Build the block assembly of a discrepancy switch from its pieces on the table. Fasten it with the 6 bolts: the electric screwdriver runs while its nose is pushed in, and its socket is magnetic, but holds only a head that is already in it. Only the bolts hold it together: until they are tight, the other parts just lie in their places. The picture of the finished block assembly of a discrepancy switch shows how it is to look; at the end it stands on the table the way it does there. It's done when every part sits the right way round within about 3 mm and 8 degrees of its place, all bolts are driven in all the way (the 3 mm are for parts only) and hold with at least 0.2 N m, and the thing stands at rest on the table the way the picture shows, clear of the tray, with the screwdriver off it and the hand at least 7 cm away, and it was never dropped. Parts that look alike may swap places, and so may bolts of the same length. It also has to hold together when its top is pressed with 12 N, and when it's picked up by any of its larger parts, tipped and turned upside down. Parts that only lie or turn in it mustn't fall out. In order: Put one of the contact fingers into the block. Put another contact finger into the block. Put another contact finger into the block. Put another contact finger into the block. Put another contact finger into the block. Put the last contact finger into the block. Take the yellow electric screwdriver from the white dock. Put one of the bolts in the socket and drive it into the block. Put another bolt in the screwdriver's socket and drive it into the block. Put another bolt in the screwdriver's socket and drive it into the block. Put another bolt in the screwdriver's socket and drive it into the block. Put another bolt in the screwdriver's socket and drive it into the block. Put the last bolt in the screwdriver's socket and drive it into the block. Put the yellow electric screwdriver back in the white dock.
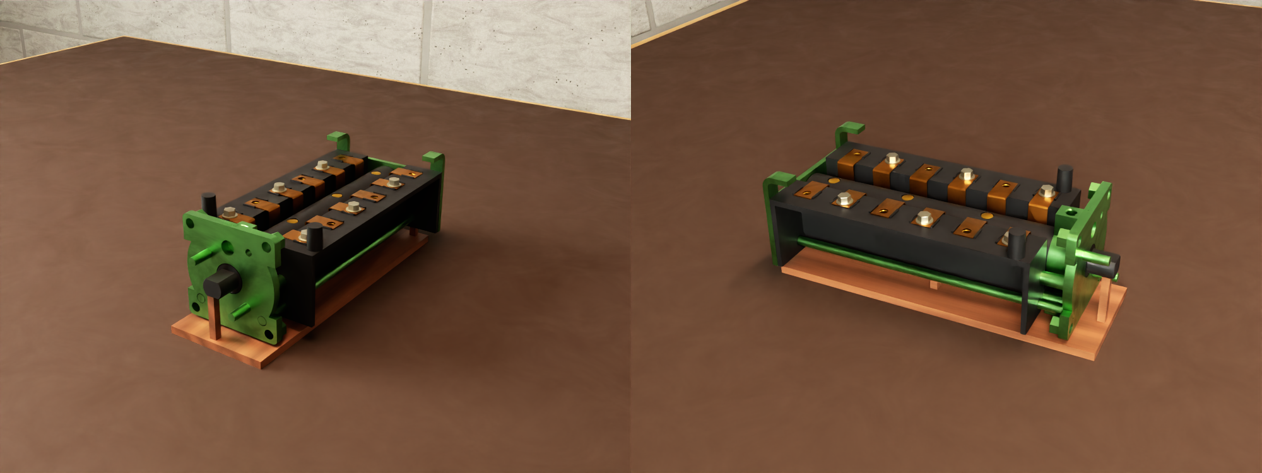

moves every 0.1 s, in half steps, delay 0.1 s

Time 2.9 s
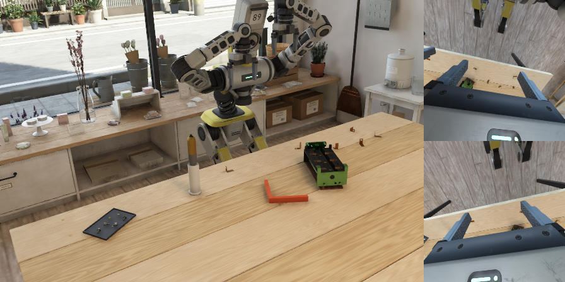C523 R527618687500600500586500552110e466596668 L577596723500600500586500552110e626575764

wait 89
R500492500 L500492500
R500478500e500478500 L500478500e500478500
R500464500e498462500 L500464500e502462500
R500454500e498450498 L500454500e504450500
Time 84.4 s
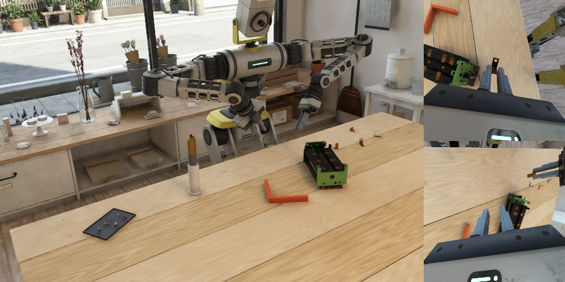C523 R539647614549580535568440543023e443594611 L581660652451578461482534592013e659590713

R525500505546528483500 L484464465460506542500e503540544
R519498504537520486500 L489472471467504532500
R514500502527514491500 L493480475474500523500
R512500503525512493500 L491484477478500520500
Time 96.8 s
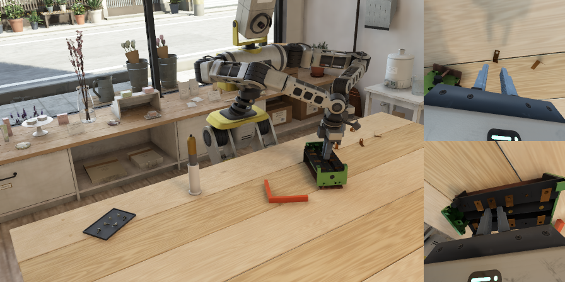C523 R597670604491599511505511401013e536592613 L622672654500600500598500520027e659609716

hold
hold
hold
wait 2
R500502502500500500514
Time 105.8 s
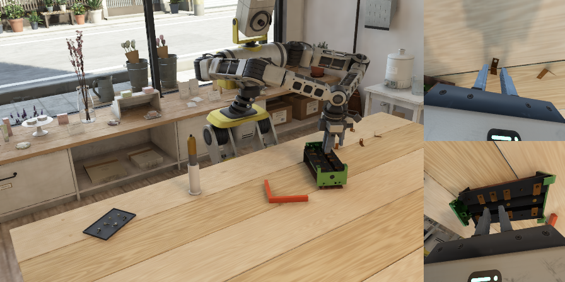C523 R597663603491599511504511401019e534588613 L623683656500600500598500517027e659612717

L502500500
hold
hold
hold
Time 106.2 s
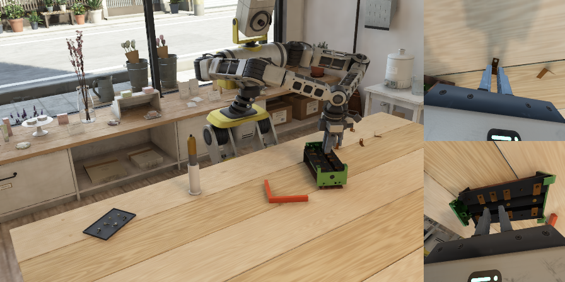C523 R597663603491599511504511401019e534588613 L623683656500600500598500517013e659612717

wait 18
L500490500
L500470500
R495498507503496494500 L496454500495494507500
R484492522508488485500 L492448499488480519500
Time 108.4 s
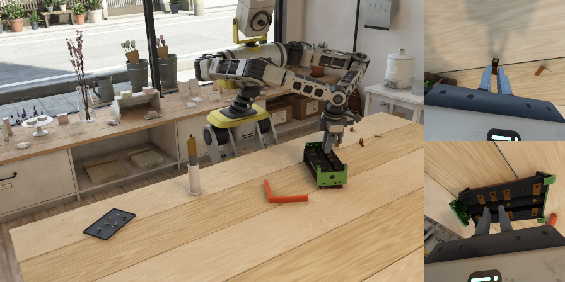C523 R597663603491599511505511401019e534588613 L623679656499600499598501518013e659611717

R472486537515478472500 L482446498481468532500
R461484552522468459500 L474450501476460543500
R456480555525464451500 L468454503477456549500
R457476551522464445500 L466458506479456552500
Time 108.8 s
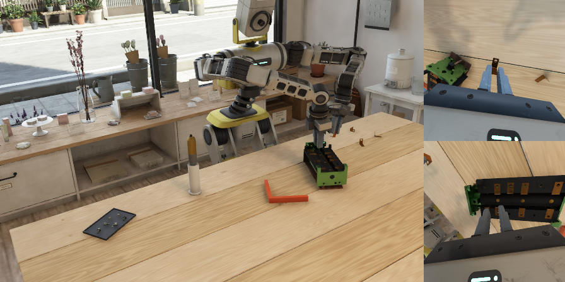C523 R591661611508597521523519404019e519584604 L619669656480597485590524536013e659607730

R461476544518464442505 L464462506484460554500
R462478542514464440500 L464464504486462558500
R464478538512466438496 L466464504490464559500
R466480536507470437500 L466464504492466561500
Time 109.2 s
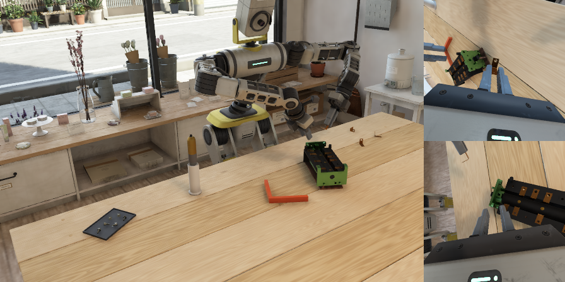C523 R582655622542581541558511419024e492591596 L611659657449576460552565556013e657603746

R468480536505474435500 L464466504495470563500
R470482537503476435500 L464466504497474567500
R476482539499480434500 L464464502499478568500
R484480540497484432500 L462464500499482568500
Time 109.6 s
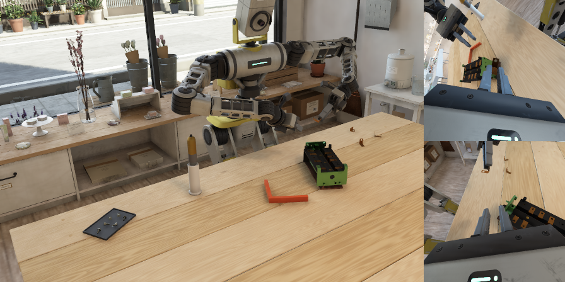C523 R575651630566553553571480432021e469607599 L603652658430545445503580561013e654600754

R491484533496490442504 L468470497500488558500
R498492520496496462500 L477482496500494538500
R501494514497498476497 L485488496501496524500
R503494512498498480500e495520511 L485490496500498518500
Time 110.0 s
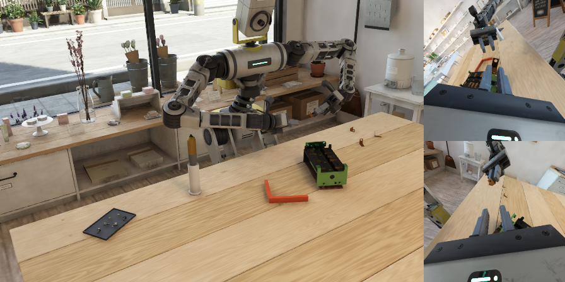C523 R573648636578528556562453437025e459622606 L597647658423518439470574560013e654602753

R503496512498498482500 L485492496500500518500e500520496
R503496514498498482500 L487492495502500518500
R503494514498498480500 L488492497502498520500e496526502
R514494521498500480500e508530517 L479490490500498518500e494536499
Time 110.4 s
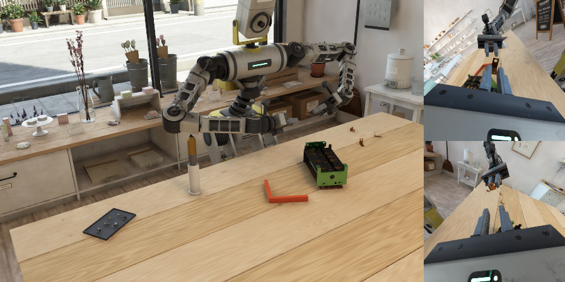C523 R574646639580518557556444439022e458627609 L594645657422508438460569560013e654605752

R532498533498500478500 L467496477500500516500
R536500532498500482500 L465502472499498510500
R531506525 L469504475
R519500512 L480498486500500500500
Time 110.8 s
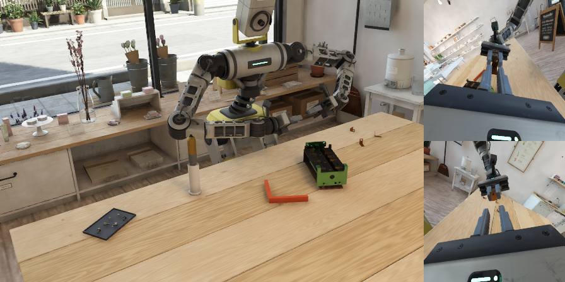C523 R580646645582507557548436440022e462635612 L588644652422500438452565560013e653615750

R507500505 L491498495
L498500498
hold
hold
hold
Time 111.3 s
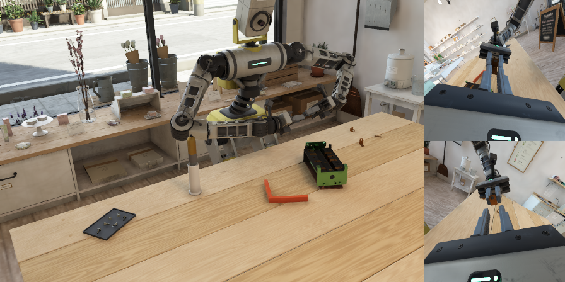C523 R582646646582507557548436440022e465636612 L586644651422500438453565560013e653617748

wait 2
R502500500
R510500503
R517500508498498500500
R517500510
R511498509500500500500
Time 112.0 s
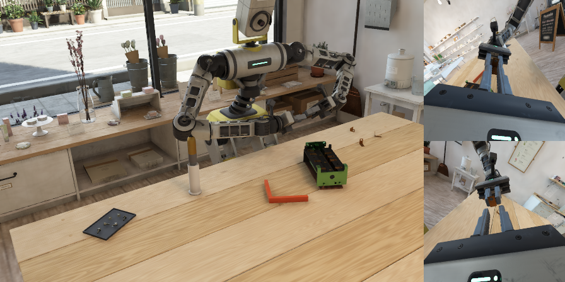C523 R584646647581508557548435441022e467637611 L586644651422500438453565560013e653617748

R504500504
hold
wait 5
R500500500500500500478
hold
